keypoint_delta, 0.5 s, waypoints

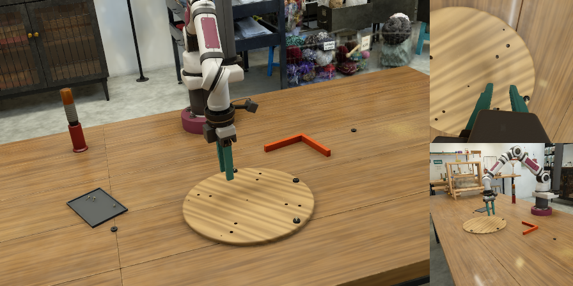R -30 571 987, 1 100 8, -35 -7 94, 29. Camera 634, -5 45 89, 99 10 0

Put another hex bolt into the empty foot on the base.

R309504500478499493498500498
